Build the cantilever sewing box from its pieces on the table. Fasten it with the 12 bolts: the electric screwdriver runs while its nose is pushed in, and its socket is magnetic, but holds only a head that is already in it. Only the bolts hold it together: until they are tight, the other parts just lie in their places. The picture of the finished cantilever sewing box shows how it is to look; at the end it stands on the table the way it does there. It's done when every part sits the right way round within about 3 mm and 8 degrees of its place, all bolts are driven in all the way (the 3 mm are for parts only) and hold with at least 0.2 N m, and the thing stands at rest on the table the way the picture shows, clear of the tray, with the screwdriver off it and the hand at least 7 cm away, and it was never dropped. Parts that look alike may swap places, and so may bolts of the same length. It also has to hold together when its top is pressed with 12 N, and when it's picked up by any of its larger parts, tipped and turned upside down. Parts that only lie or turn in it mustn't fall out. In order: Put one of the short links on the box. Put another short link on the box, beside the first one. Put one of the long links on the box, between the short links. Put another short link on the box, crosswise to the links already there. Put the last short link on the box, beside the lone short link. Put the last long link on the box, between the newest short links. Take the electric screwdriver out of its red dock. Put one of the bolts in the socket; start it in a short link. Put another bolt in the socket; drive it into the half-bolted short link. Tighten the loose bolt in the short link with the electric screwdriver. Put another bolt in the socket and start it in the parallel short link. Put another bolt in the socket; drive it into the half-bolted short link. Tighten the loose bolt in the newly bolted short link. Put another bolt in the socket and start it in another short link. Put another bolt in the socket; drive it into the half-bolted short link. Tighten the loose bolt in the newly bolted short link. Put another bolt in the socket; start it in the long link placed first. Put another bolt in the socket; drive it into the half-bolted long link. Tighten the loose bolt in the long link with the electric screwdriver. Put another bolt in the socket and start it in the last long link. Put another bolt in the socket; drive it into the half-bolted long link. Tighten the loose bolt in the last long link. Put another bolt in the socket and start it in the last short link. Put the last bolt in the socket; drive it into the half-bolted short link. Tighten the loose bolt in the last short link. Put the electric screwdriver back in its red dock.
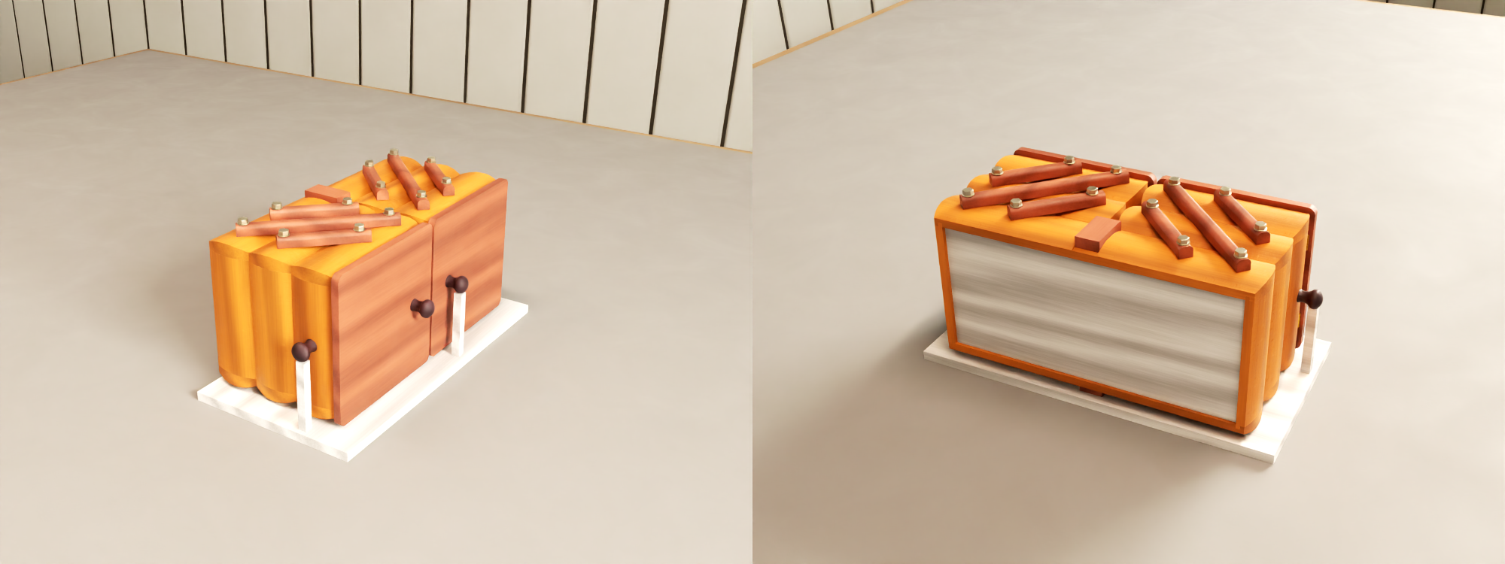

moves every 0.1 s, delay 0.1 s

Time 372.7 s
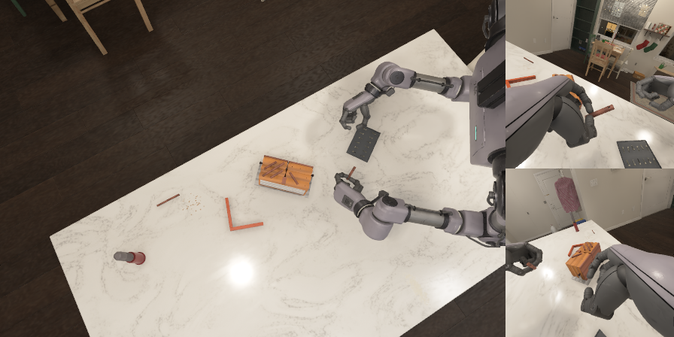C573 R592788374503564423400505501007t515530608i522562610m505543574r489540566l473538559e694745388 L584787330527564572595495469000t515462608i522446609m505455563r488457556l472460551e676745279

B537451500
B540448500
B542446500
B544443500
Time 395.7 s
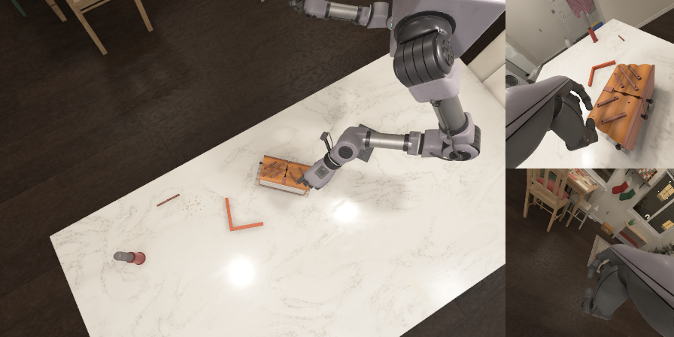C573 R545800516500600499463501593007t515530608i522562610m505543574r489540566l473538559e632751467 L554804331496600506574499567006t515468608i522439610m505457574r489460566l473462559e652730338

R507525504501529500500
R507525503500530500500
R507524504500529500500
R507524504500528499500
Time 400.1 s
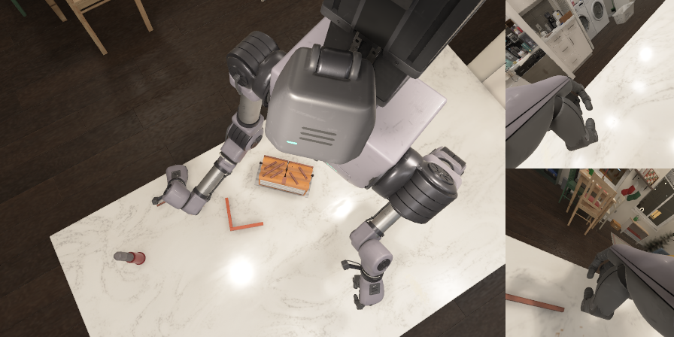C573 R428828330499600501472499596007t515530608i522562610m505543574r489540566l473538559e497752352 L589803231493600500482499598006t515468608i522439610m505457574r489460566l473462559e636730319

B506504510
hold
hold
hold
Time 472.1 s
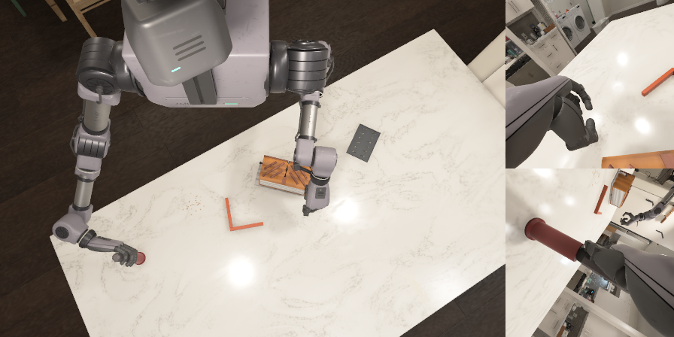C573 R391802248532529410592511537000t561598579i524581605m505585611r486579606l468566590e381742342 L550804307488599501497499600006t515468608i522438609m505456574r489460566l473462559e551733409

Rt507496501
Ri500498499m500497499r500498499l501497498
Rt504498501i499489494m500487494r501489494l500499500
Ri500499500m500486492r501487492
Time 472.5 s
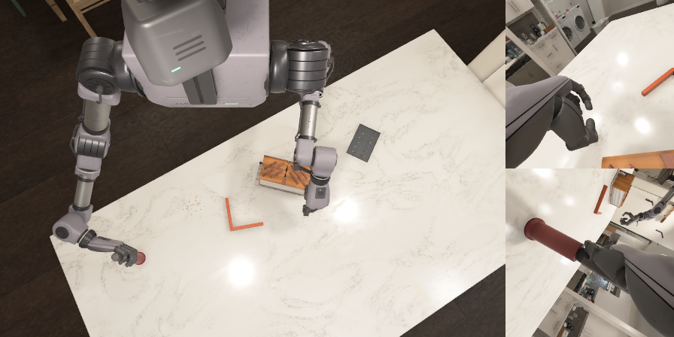C573 R391802248532529410592511537000t561597579i524579604m505582610r486577605l468563588e381742342 L550804307488599501497499600006t515468608i522438609m505456574r489460566l473462559e551733409

Rm500487491r501487492l500501501
Rm500489490r501489490
Rm500490490r501491490
Rt504498500m500500501r500492489
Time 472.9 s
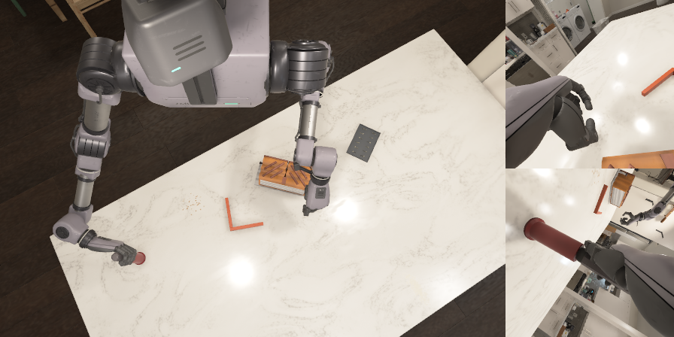C573 R391802248532529410592511537000t561598579i524579605m505565599r488560593l468564589e381742342 L550803307488599501497499600006t515468608i522438609m505456574r489460566l473462559e551733409

Ri500494496m500498498r500499498l501497498
Ri500493495m500498498r500498498
Ri499493496r500498497l501497498
Ri499494497m500497496l501497498
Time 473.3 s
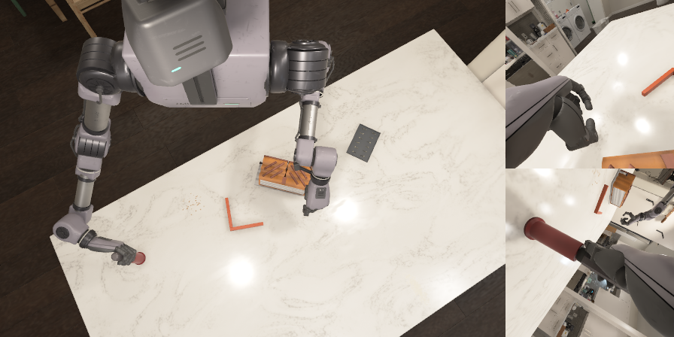C573 R391802248532529410592512537000t561598579i524575602m505562597r488556589l468562587e381742342 L550803307488599501497499600006t515468608i522438609m505456574r489460566l473462559e551733409

Ri499493496m500496496r500497496l501496497
Rm500496496
Ri500494496m500497496r500498497
Rm500497496r500498497
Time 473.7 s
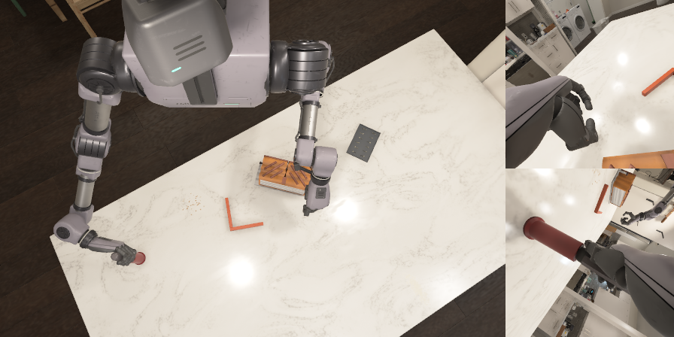C573 R391802248532529410592512537000t561598579i523571601m505558594r488553587l469558584e381742342 L550803307488599501497499600006t515468608i522438609m505456574r489460566l473462559e551733409

Rl500499499
R498499500m500497497r500498497
R500498500i500496497m500497497l500499499
R503495500m500497497r500498497
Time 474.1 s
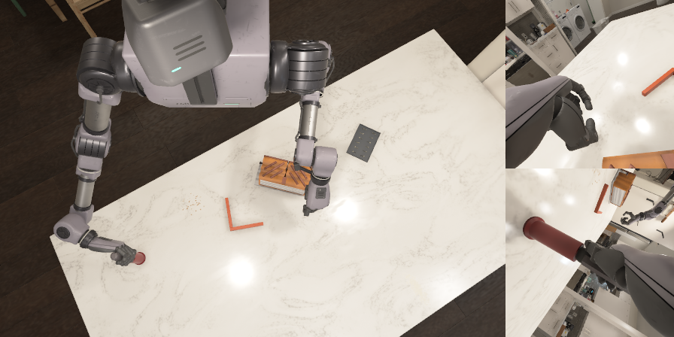C573 R392802248532529410592512536000t561598579i523569600m505555592r488550585l469558584e381743342 L550803307488599501497499600006t515468608i522438609m505456574r489460566l473462559e551733409

R504491499i500496497m500498496l500499499
R507486499i500496498m500498496r500498497l500499499
R509484499i500496498m500498496
R507479499i500496497m500498496r500499497l500499499
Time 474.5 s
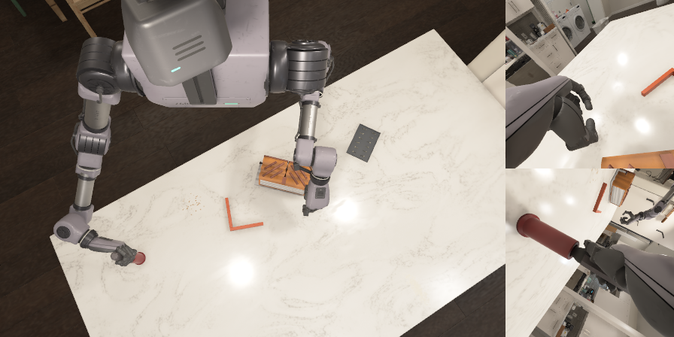C573 R394798248532529410592512537000t563597579i523565599m505552590r488548583l469557582e380743347 L550803307488599501497499600006t515468608i522438609m505456574r489460566l473462559e552733409

R504474499i500496497m500498496r500499497
R501469499500500499500m500498496r500499497l500499499
R500468500i500497497m500498496r500499497l500499499
R500468501i500497497m500498496r500499497
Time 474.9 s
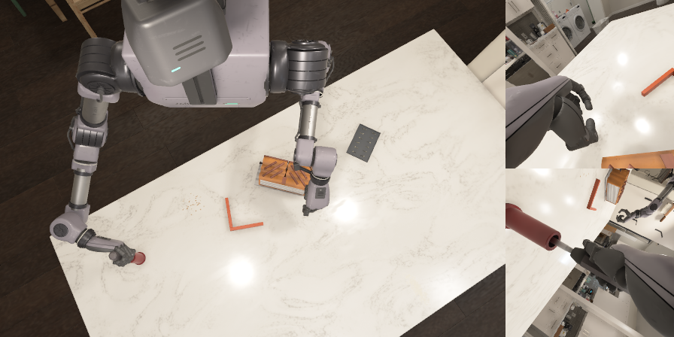C573 R395788247532529410592512537000t564596579i523562598m505549588r489546582l469557582e376741352 L550803307488599501497498600006t515468608i522438609m505456574r489460566l473462559e552733409

R501467501i500497497m500498496r500499497l500499499
R500468500i500497497m500498496r500499497
R499469499i500497497m500498496r500499497l500499499
R499476500i500497497r500499497l500499499
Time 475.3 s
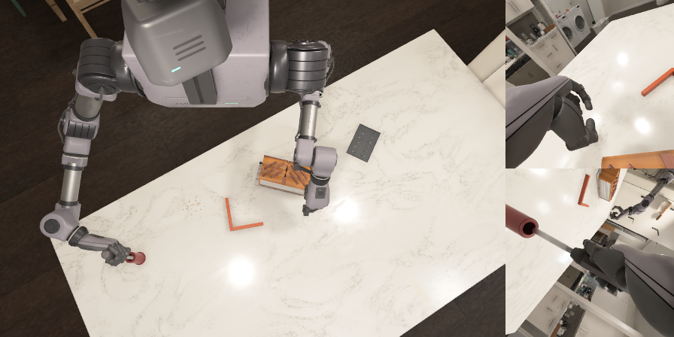C573 R395774248532529410592512537000t564596579i522560597m505547586r489544580l470556581e370737356 L550803307488599501497498600006t515468608i522438609m505456574r489460566l473462559e552733409

R500484500i500497497m500498496r500499497
R501492500i500497497r500499497l500499499
Ri500497497m500498496r500499497
R500499500i500497497r500499497l500499499
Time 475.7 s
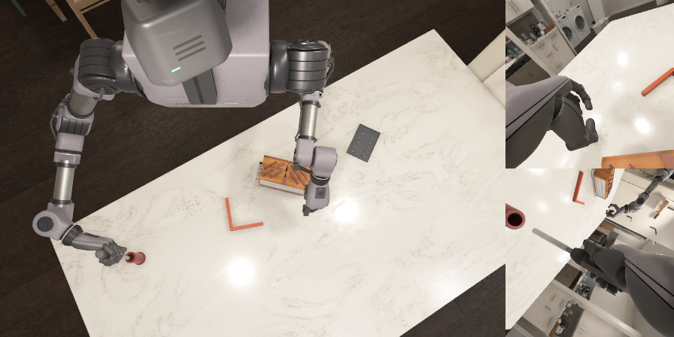C573 R395769248532529410592512537000t564596579i522557596m505544585r489542578l470555580e368735357 L550803307488599501497499600006t515468608i522438609m505456574r489460566l473462559e552733409

Ri500497497m500498496r500499497l500499499
Ri500497497r500499497
Ri500497497m500499496r500499497l500499499
Ri500497497m500499496r500499497
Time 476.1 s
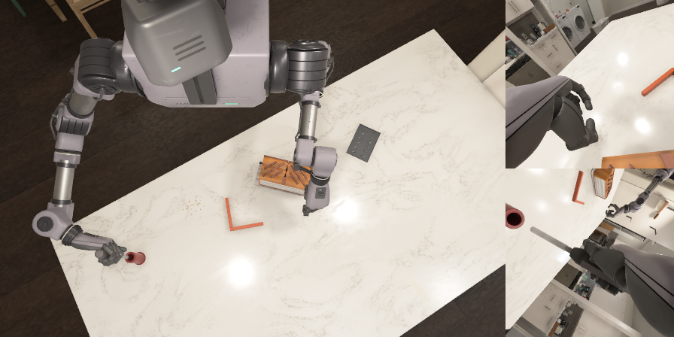C573 R395769248532528410592512537000t564596579i522554594m505542582r489540577l470554579e368736357 L550803307488599501497499600006t515468608i522438609m505456574r489460566l473462559e551733409

Ri500497497m500499496r500499497l500499499
Ri500497497m500499496r500499497
Ri500497497m500499496r500499497l500499499
Ri500497497m500499496r500499497
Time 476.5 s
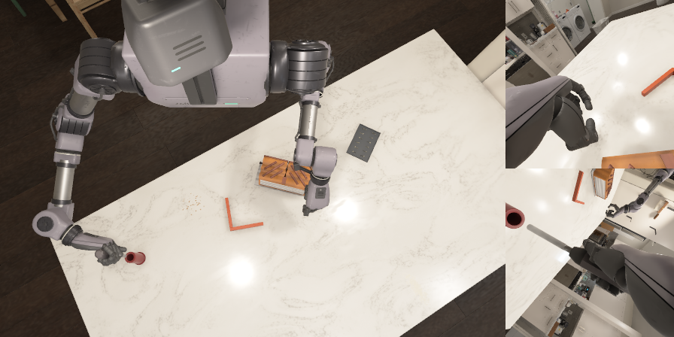C573 R395769248532528410592512537000t564596579i522552592m505541580r489539575l470553579e368736357 L550803307488599501497499600006t515468608i522438609m505456574r489460566l473462559e551733409

Ri500498497m500499496r500499497l500499499
Ri500498497m500499496r500499497
Ri500498497m500499496r500499497l500499499
Ri500498497m500499496
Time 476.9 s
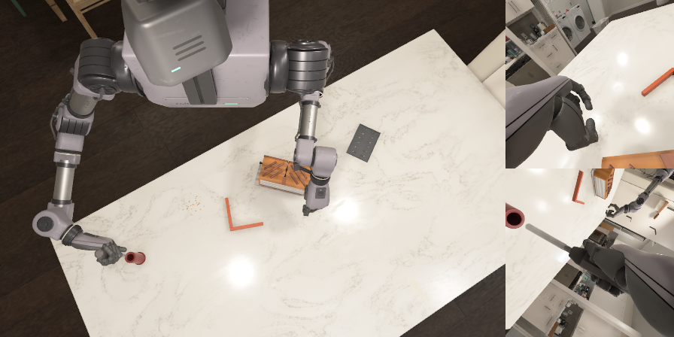C573 R395769248532528410592512537000t564596579i522549590m505539578r489537574l470552578e368736357 L550803307488599501497499600006t515468608i522438609m505456574r489460566l473462559e551733409

Ri500498497m500499496r500499497l500499499
Ri500498496m500499496
Rm500499496r500500497l500499499
Ri500498496m500499496r500500497
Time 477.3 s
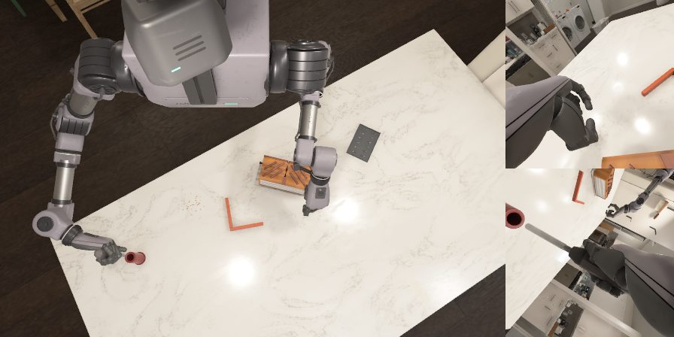C573 R395769248532528410592512537000t564596579i521547588m505537576r489536572l471550577e368736357 L550803307488599501497499600006t515468608i522438609m505456574r489460566l473462559e551733409

Rm500499496l500499499
Ri500498496r500500497
R500499500501500501500m500500496r500500497l500499499
Ri500498496m500500496
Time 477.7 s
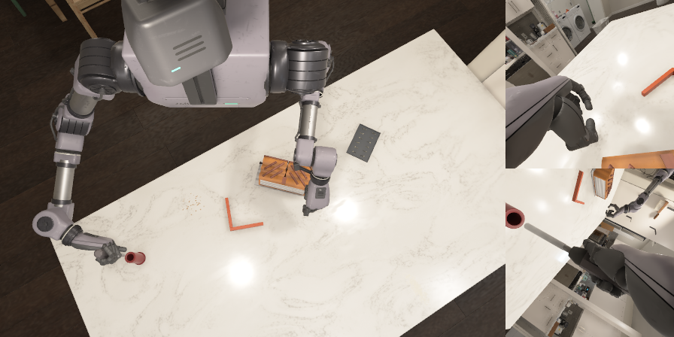C573 R395769248532528410592512537000t564596579i521546587m505535574r489535571l471549577e368736357 L550803307488599501497499600006t515468608i522438609m505456574r489460566l473462559e551733409

Rr500500497l500499499
Ri500498496m500500496
Rr500500497l500499499
Ri500498496m500500496r500500497
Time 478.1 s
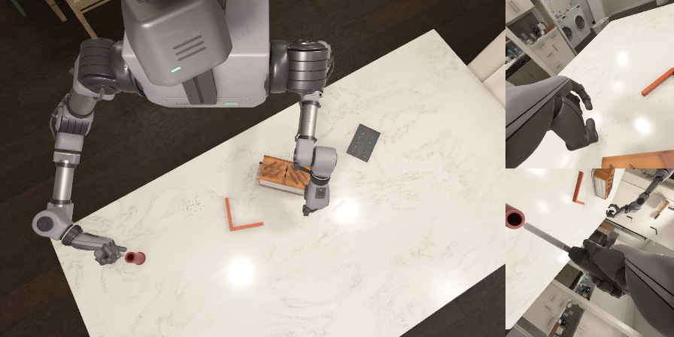C573 R395768248532529410592512537000t564596579i521544586m505535572r489534570l471548576e367735357 L550803307488599501497499600006t515468608i522438609m505456574r489460566l473462559e551733409

Rm500500496r500500497l500499499
Ri500498496r500500497
Rm500500496r500500497l500499499
Ri500498496m500500496r500500497l500499498
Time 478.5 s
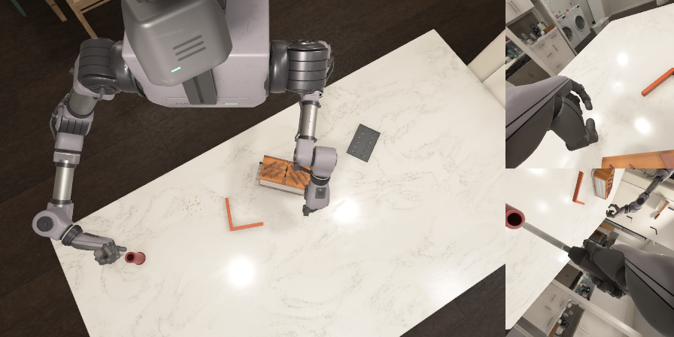C573 R395768248532529410592512537000t564597579i521543585m505534571r489533569l471547576e367735357 L550803307488599501497499600006t515468608i522438609m505456574r489460566l473462559e551733409

Rm500500496r500500497
Rm500500496r500500497
Ri500498496m500500496r500500497l500499499
Rm500500496r500500497
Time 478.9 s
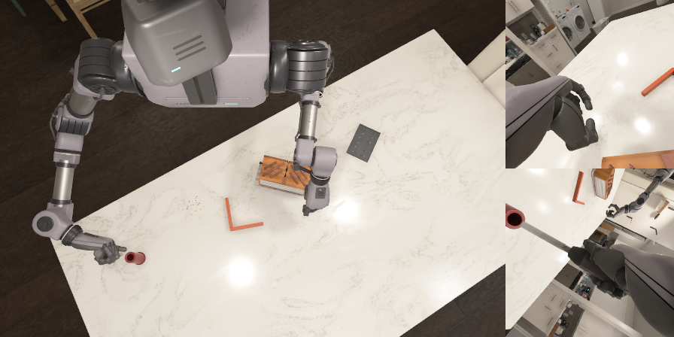C573 R395768248532529410592512537000t563597579i521542584m505533570r489533568l472546575e367735357 L550803307488599501497499600006t515468608i522438609m505456574r489460566l473462559e551733409

Rm500500496r500500497
Ri500498496m500500496r500500497l500499498
Rm500500496r500500497
Rm500500496r500500497
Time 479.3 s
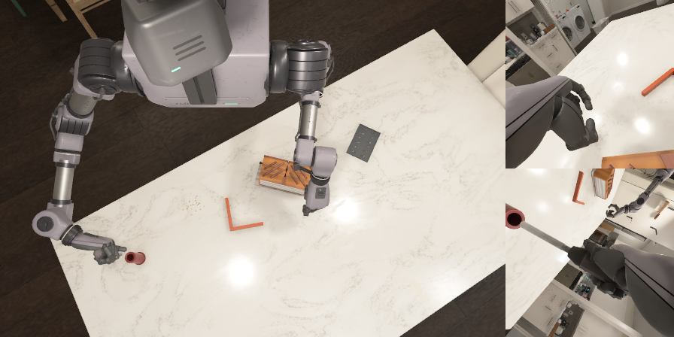C573 R395768248532529410592512537000t563597579i521540582m505532568r489532566l472545574e367735357 L550803307488599501497499600006t515468608i522438609m505456574r489460566l473462559e551733409

Ri500499496m500500496r500500496
Ri500499496m500500496l500499498
Rm500500496
Ri500499496m500500495
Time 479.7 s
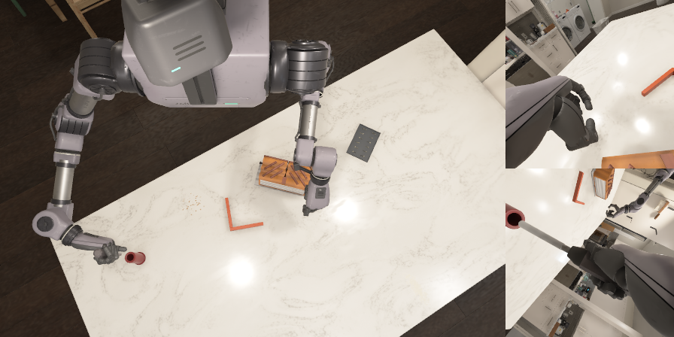C573 R395768248532529410592512537000t563597579i521539581m505531567r489531565l472544574e367735357 L550803307488599501497499600006t515468608i522438609m505456574r489460566l473462559e551733409

Rr500500496
Ri500499496
Ri500499496
Rm500501495
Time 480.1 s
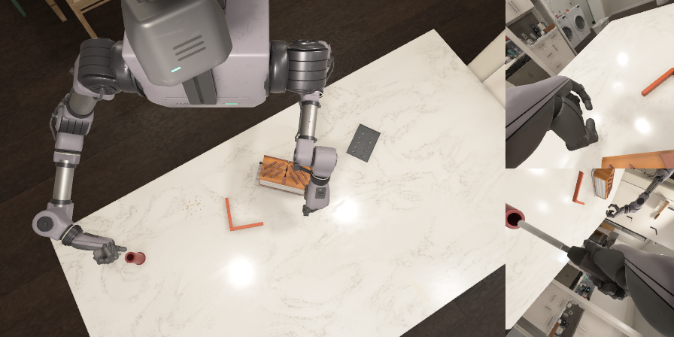C573 R395768248532529410592512537000t563597579i521538581m505531566r490531564l472543573e367735357 L550803307488599501497499600006t515468608i522438609m505456574r489460566l473462559e551733409

Ri500499496l500499498
hold
Ri500499496
Rm500500496
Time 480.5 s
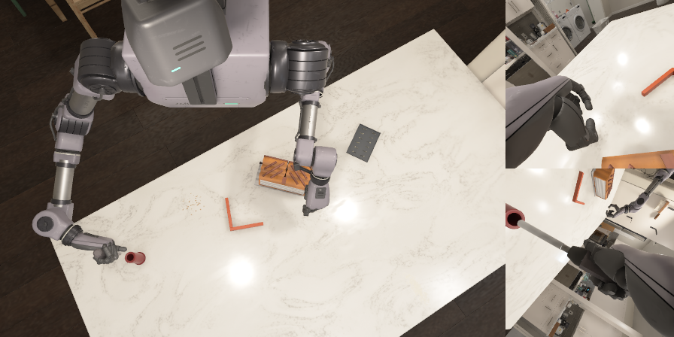C573 R395768248532529410592512537000t563597579i521538580m505530565r490530564l472542573e367735357 L550803307488599501497499600006t515468608i522438609m505456574r489460566l473462559e551733409

Ri500499496
Rr500501496
Rm500501495
Ri500499496
hold
hold
hold
Ri500499496
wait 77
R504498501500499499500 L499501498
R510495503498498497500 L499503496500501499500i500501500
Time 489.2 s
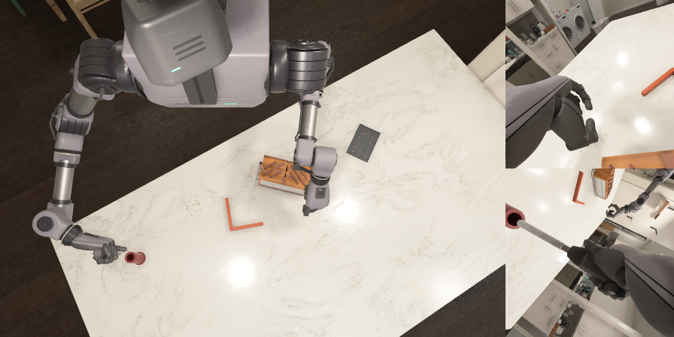C573 R396768248533529410592512537000t563597579i521537580m505530565r490530564l472542573e368735357 L549804307488599501497499600006t515468608i522438609m505456574r489460566l473462559e551733409

R519491506496496495500 L499508492500503499500
R526487510494494493500 L498512489499504499500t501499500
R532484513492492491500 L498513486499505498500t501497499i500501499
R535482516491491490500 L497514484499505497500t501495498i500504498m500500498r500499498l500500498
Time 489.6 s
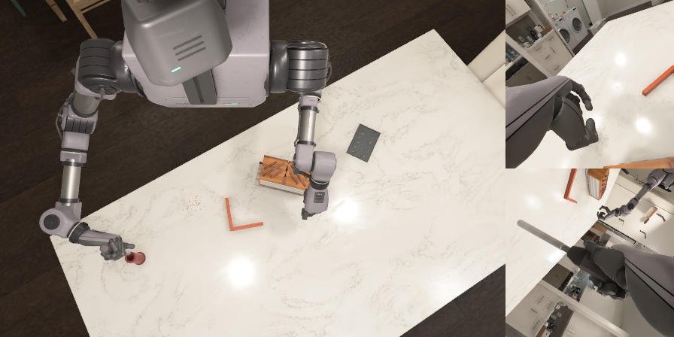C573 R404764251540519410590507542000t563597579i521537580m505530565r490530564l472542573e370737359 L549807304489599501501499600005t515468608i522439609m505456574r489460566l473462559e550736406

R537482516491490489500 L497516482500505497500t501493497i500506497m500500497r500500497
R539482516492490490500 L497517482500505498500m500500497r500500497l500500497
R539482514492490490500 L498518482499505498500t500495499i500504499m500500497r500500497
R539481514491490490500 L499518483499505497500t500498500i500501500m500500497r500500497l500500498
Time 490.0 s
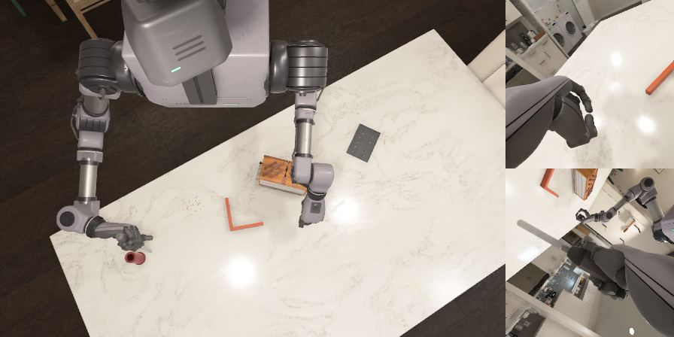C573 R423755258555499416584500555000t563597579i521537579m505530565r490530564l472542573e381744362 L548815295494600501510500600000t517461606i522445606m505456571r489460562l473462556e545743396

R540482514491490489500 L498518482499505497500t499505503i500496503m500500504r500500504l500500503
R541483515491490489500 L497518482499505498500
R540484515491491490500 L499517483499505498500m500500504
R538485513491491490500i500499496 L500516485500505498500
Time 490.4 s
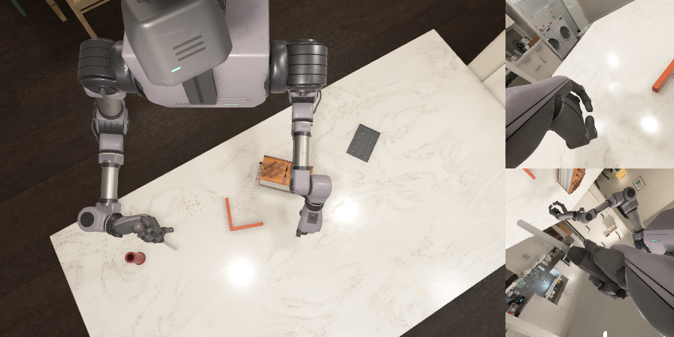C573 R438748264563481425576496565000t563597579i521537579m505530565r490530564l472542573e391748362 L547822289497600500516500599000t516465608i522442609m505457574r489460566l473462559e543746389

R539484512491490490500 L499513487500504498500l500500501
R540484512491490490500 L499509490499503498500
R538483513492491491500 L499504494499502499500
R536484513493491492500 L499502498
